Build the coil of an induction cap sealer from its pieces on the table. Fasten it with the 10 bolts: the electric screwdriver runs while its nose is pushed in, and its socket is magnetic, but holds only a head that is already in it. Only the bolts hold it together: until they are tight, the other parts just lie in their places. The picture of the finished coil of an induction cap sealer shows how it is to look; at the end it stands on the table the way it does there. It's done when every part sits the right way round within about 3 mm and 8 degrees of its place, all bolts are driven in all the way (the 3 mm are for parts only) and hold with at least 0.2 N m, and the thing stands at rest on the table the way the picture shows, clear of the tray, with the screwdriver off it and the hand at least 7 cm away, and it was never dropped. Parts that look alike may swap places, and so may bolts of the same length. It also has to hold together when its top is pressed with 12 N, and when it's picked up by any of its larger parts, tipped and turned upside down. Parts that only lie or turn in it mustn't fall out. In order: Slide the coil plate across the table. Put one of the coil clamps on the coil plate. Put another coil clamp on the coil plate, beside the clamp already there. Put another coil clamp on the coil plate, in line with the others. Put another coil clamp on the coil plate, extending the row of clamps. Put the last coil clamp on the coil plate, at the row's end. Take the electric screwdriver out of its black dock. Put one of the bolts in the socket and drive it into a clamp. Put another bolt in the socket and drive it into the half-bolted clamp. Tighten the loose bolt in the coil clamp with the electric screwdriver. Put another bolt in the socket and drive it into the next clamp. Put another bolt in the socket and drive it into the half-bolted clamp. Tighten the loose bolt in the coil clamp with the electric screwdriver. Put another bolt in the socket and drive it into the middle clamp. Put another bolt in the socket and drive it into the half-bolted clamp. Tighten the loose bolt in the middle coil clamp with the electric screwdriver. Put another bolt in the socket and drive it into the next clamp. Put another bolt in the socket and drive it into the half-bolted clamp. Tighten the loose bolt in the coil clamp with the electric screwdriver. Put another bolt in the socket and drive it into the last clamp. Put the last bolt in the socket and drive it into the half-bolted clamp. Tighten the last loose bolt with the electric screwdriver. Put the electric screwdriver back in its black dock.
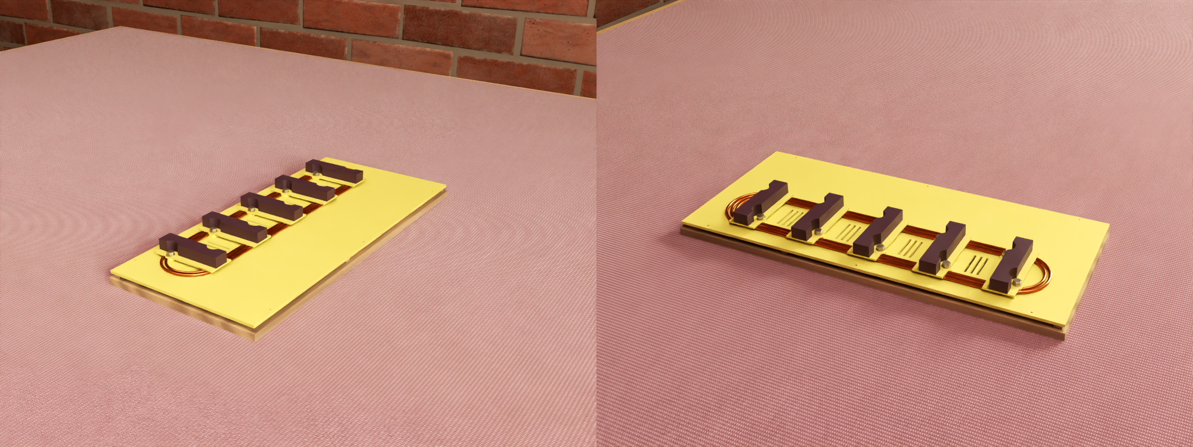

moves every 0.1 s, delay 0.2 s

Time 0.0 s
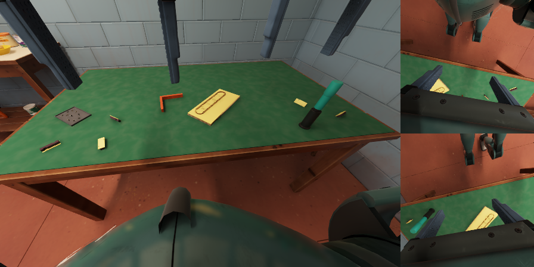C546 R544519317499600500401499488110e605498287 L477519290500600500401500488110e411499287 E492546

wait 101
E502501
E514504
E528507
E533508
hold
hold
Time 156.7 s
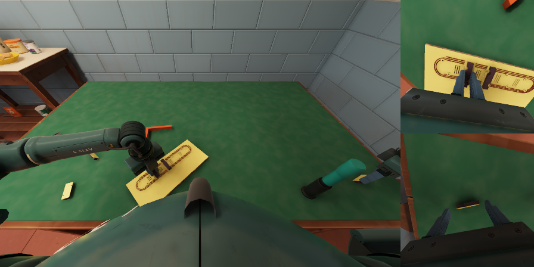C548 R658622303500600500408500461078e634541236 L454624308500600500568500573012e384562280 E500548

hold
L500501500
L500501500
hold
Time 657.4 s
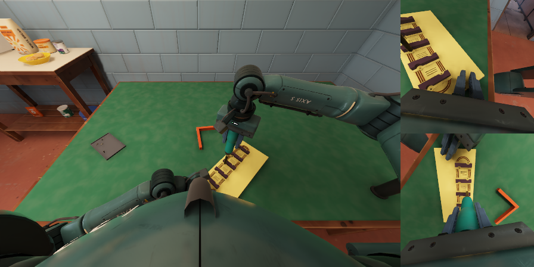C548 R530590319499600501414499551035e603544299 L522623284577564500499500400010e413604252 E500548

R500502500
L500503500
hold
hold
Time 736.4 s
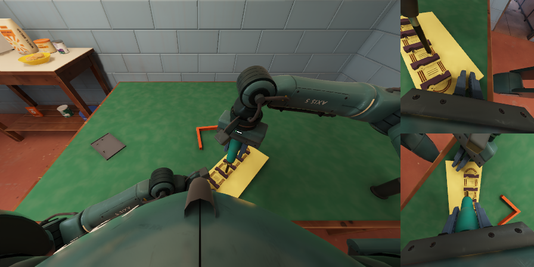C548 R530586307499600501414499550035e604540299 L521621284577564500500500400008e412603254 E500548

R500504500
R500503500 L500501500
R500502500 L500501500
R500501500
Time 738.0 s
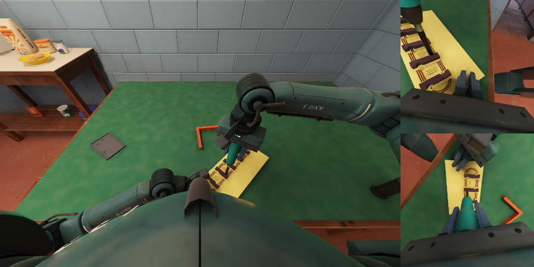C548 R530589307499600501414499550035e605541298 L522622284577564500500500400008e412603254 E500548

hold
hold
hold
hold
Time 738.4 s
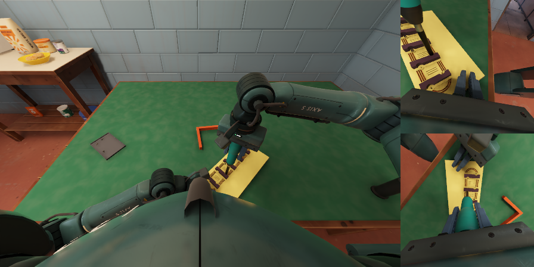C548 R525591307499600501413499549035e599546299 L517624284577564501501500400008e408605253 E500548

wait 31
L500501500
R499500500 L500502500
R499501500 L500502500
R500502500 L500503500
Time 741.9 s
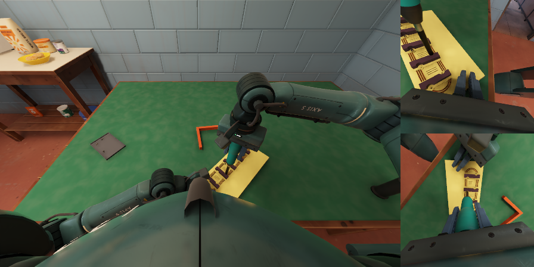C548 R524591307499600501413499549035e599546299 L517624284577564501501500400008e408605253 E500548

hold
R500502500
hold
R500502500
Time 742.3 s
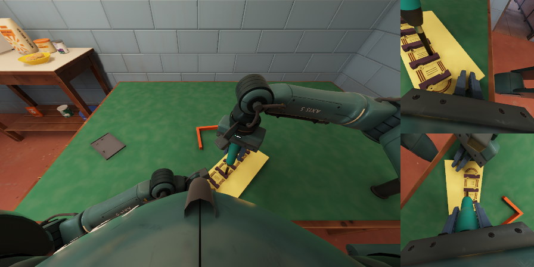C548 R524592307499600501413499549035e599547299 L517624284577563501501500400008e408605253 E500548

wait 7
Re499509499 Le498497503
hold
hold
hold
hold
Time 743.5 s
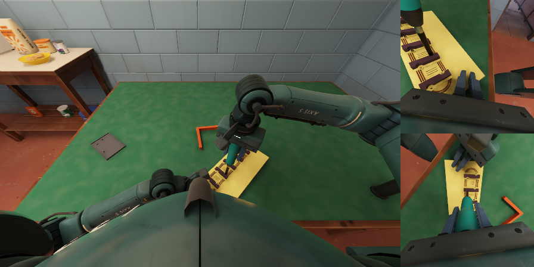C548 R530590307499600501414499550035e604547298 L522623284577563500500500400008e412603255 E500548

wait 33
R500502500
R500504500
R500505500
R500505500
R500505500
L499504500
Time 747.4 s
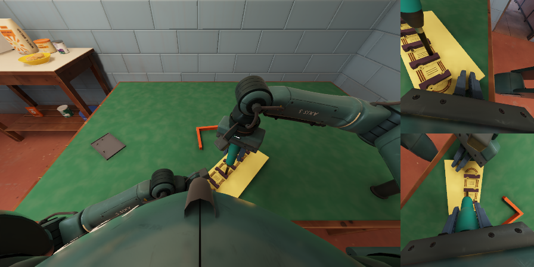C548 R530591307499600501414499550035e604548298 L522623284577563500500500400008e412603255 E500548

hold
hold
hold
hold
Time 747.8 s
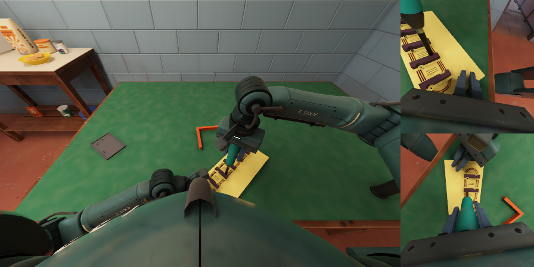C548 R530591307499600501414499550035e604548298 L522623284578563500500500400008e411603255 E500548

hold
hold
R500502500
R500500500
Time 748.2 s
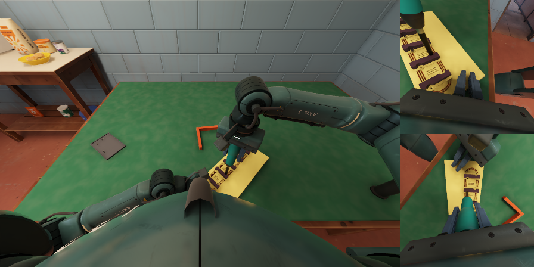C548 R530591307499600501414499550035e604548298 L522623284578563500500500400008e411603255 E500548

R500499500
hold
L500503499
hold
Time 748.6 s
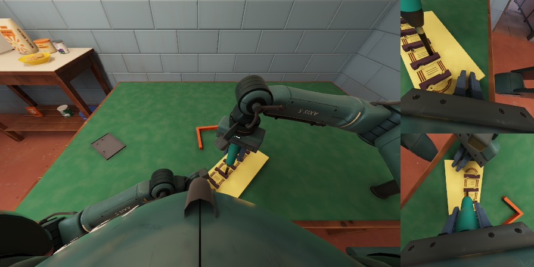C548 R530590307499600501414499550035e604548298 L522623284578563500500500400008e411603255 E500548

hold
Re499509499
hold
L499504500
hold
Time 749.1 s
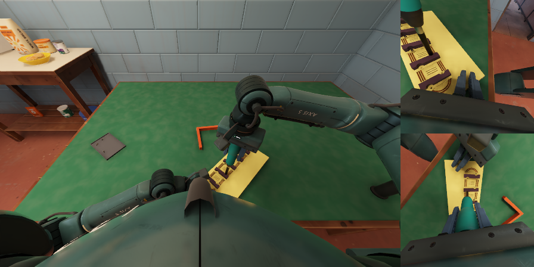C548 R530590307499600501414499550035e604549298 L522623284577563500500500400008e412603255 E500548

hold
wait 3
R500496500e501494501
R500488500e501483502
R500477500
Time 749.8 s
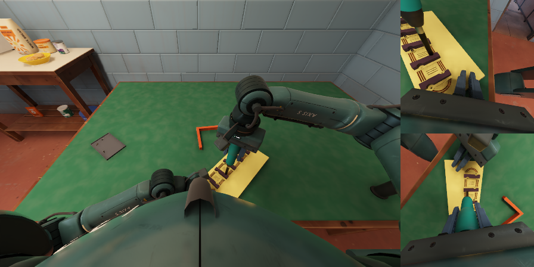C548 R530590307499600501414499550035e603550298 L522623284578563500500500400008e411603255 E500548

R500472501e500477503
R500475501e500476502 Le501502500
R500480501e500479501
R500487500 L497499499
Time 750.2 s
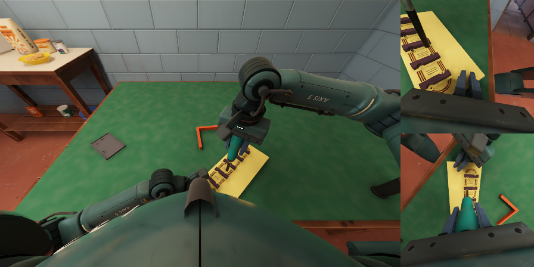C548 R524583308499600501413499549035e598543300 L517624284578563501501500400008e407604253 E500548

L492492499
L486482501500500501500
L480477503501501501500
L473481508504503503500
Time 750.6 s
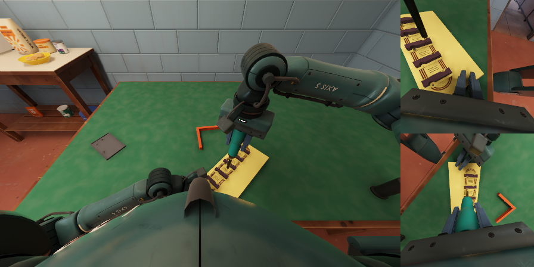C548 R530577307499600501414499550035e603536299 L519620284577564500500500400008e410602255 E500548

L465491515507507506500
L459498520510510508500
L456501523511511508500
L455503524511511508500
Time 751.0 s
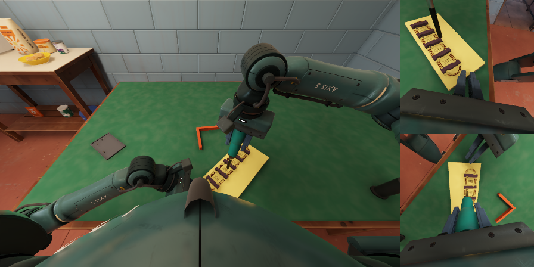C548 R529577307499600501414499550035e603536299 L506614289573569500493507401008e401594258 E500548

L454503524511512509500
L454503524510512509500
L455503524510512509500
L455503524509513509500
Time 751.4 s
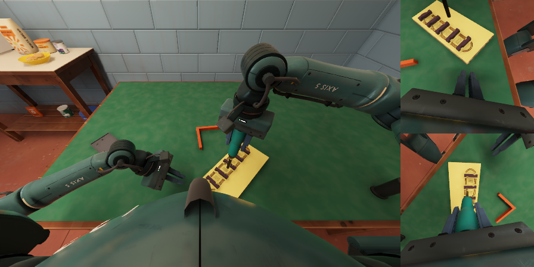C548 R530577307499600501414499550035e604536299 L486615299563577500474521406008e389581260 E500548

L454502524509514510500
L453502525509514509500
L453503525508514509500
L453502525508514509500
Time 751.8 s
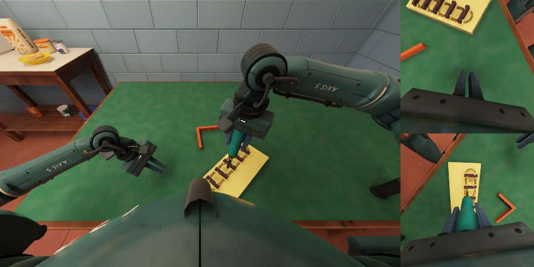C548 R530577307499600501414499550035e604536299 L466616309552585500453529417008e382572259 E500548

L454502524508514509500
L454502524507514510500
L454501523506515510500
L454501524506515509500
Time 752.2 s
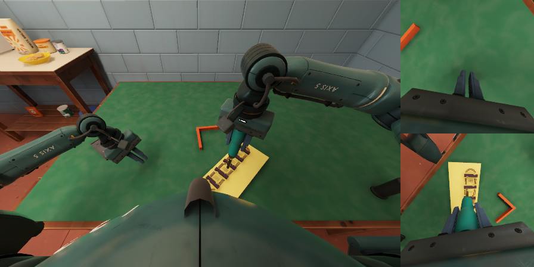C548 R530577307499600501414499550035e603536299 L446617320541591501433530432008e379566259 E500548

L454502524505515509500
L454502524505515510500
L454503524504516510500
L454503524504516509500
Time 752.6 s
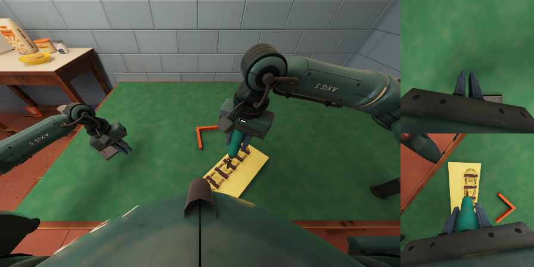C548 R530577307499600501414499550035e604537299 L426617331528596500416525452008e379563262 E500548

L453503524504516509500
L453502524503516510500
L454501524502516510500
L460501521502514508500
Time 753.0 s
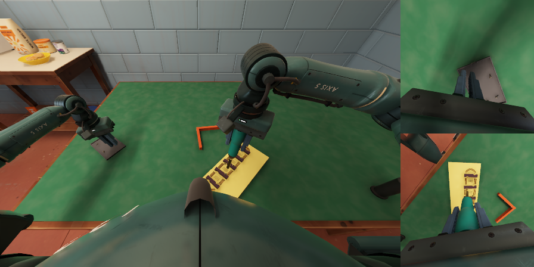C548 R529577307499600501414499550035e604536299 L405618341515599501404515474008e381562266 E500548

L468501516501511507500
L478501512501508505500e503490511
L488501507501505503500e498482507
L495500502
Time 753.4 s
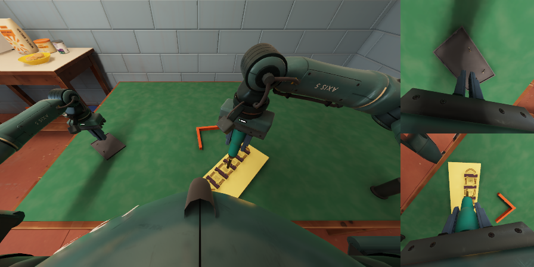C548 R530577307499600501414499550035e604536299 L390619349505600500400505493008e384561273 E500548

L498500500
hold
hold
L501500500
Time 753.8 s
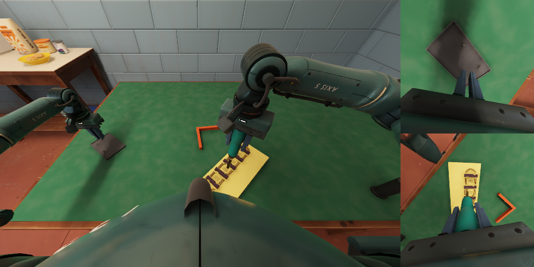C548 R529577307499600501414499550035e603536299 L387619350503600501400503496008e384556275 E500548

hold
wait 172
L498500501500497501503
L494499505499491502500
L491501507499487502500
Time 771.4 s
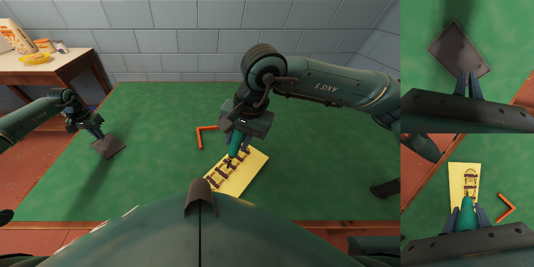C548 R530577307499600501414499550035e603537299 L387619350503600501400503495009e384556275 E500548

L491507506499488502500
L494511504500492501500
L497512501
L499510500
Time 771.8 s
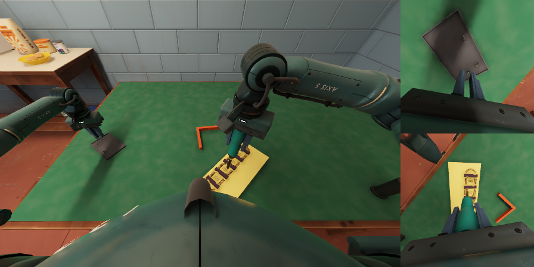C548 R529577307499600501414499550035e603536299 L384621353500600499402500479011e386557278 E500548

L500505500
hold
hold
hold
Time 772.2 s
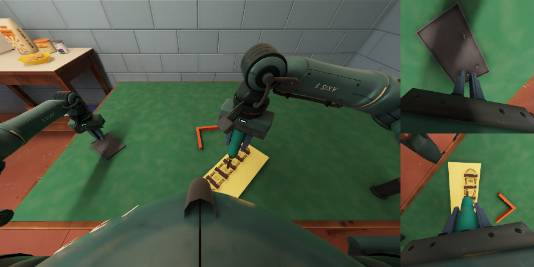C548 R530577307499600501414499550035e603536299 L384624353500600500403500478011e387558279 E500548

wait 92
L499502501500499500500
L499503501
L499505501500499500500
L499505500
L500505500
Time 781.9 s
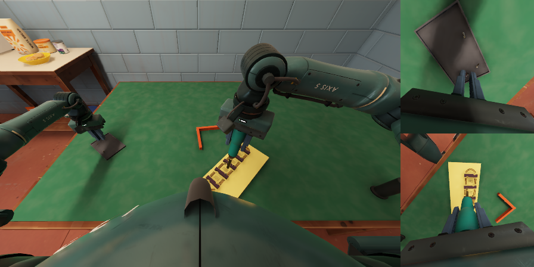C548 R530577307499600501414499550035e603537299 L383625353500600500403500477011e387558279 E500548

L500504500
L500503500
L500502500500500500497
L500502500500500500508
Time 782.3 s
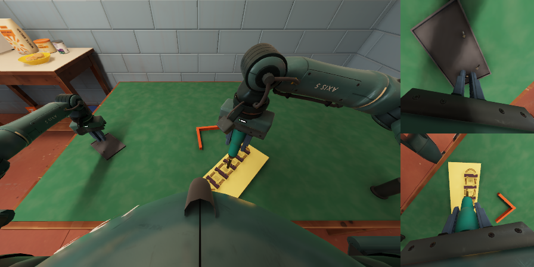C548 R530577307499600501414499550035e603537299 L383627353500600500403500476011e388559279 E500548

L500502500500500500497
L499502500500500501497
hold
hold
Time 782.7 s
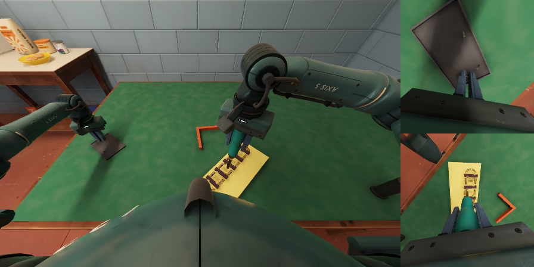C548 R529577307499600501414499550035e603537299 L383627353500600500403500476006e388559280 E500548

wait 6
L500500500
L500494500500499500500
L501490500500494500500
L503492500500486500500e498494500
L504497499500479500500
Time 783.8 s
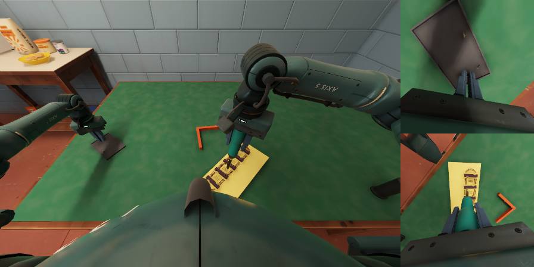C548 R529577307499600501414499550035e604537299 L383626353499600500403499476006e388559279 E500548

L504500499500474500500
L504500499500473499500
L505500499500476499500
L504501499500481500500
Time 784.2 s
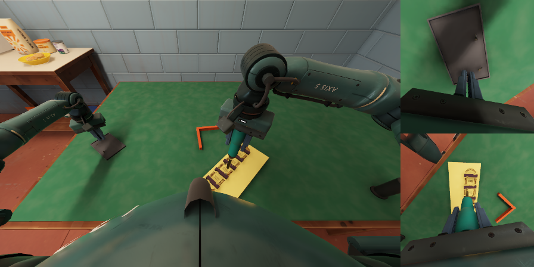C548 R529577307499600501414499550035e603537299 L385624353499600500414499449006e387558279 E500548

L502504499500488500500
L501506500500494500500
L500508500
L500507500
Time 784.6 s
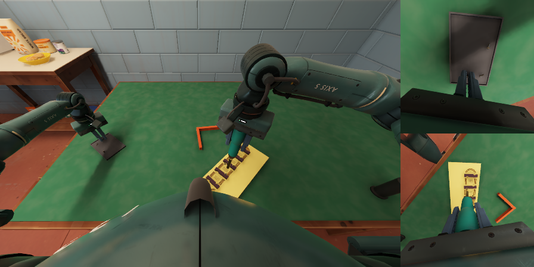C548 R530577307499600501414499550035e603537299 L386625353500600500432500427006e387558279 E500548

hold
hold
hold
hold
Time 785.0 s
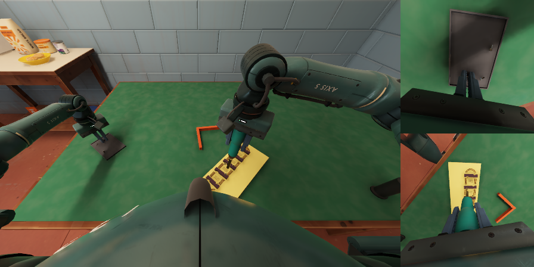C548 R529577307499600501414499550035e603537299 L386627353500600500433500425006e387559279 E500548

hold
hold
hold
L500502500500500500507
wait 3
L501501501
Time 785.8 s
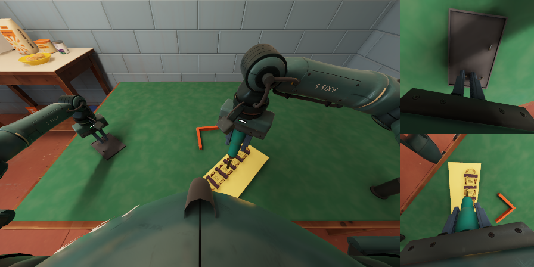C548 R529577307499600501414499550035e603537300 L386627353500600500434499425013e387559279 E500548

L501498501
L501495501501501500500
L500493501501502500500
L499493501500504500500
L498497504500510500500
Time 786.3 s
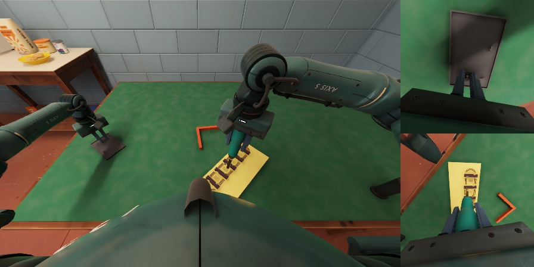C548 R530577307499600501414499550035e604537299 L386626353500600500433500426013e387559278 E500548

L496500506500516500495
L496501505500516500500
L497500504500512500500
L499500502500506500500
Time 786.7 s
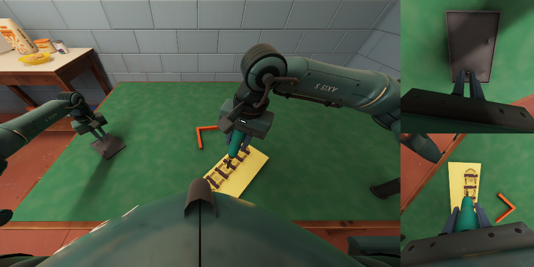C548 R530577307499600501414499550035e603537299 L385625354500600500423500436008e388558280 E500548

hold
hold
hold
hold
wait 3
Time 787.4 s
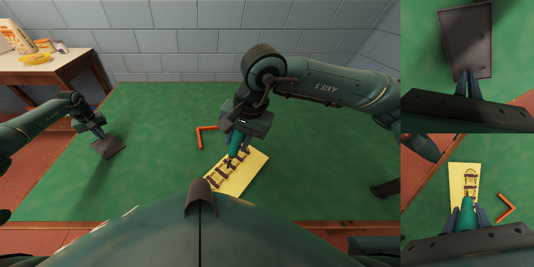C548 R530577307499600501414499550035e603537299 L384625355500600500417500444006e389558281 E500548

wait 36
L499501501500499500500
L498503501500498500500
L499504501500498500500
L499504501
L499504501500499500500
L500504500
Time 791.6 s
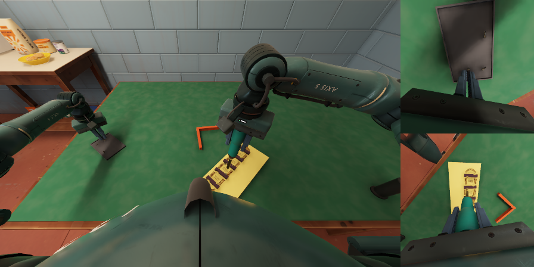C548 R530577307499600501414499550035e603537299 L384626355500600500418500443006e389558281 E500548

L501503500
L500502500500500500497
hold
hold
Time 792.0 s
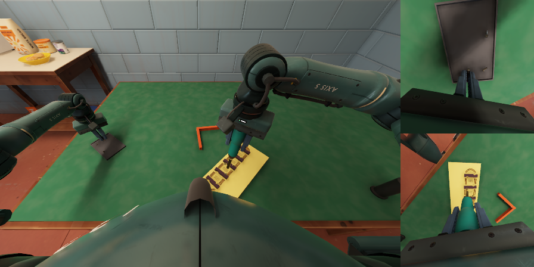C548 R530577307499600501414499550035e603537299 L384627356500600500419500442006e390559282 E500548

hold
hold
hold
hold
